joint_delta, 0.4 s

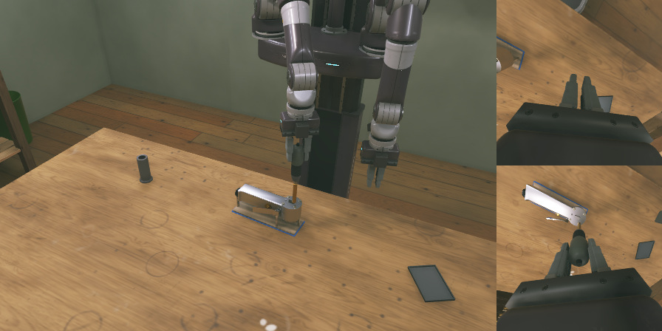R joints -35 50 28 59 0 44 1, 471 96 273, 0 0 -100, -55 84 0, 34. L joints 19 39 46 93 -4 2 4, 353 290 172, 0 0 -100, -32 95 0, 13. Torso joints 901. Base. Camera 1332 421 861, -72 -40 -56, -48 88 -1

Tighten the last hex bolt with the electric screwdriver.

R497539475459500527504466 L500500500500500499500500 B500500500
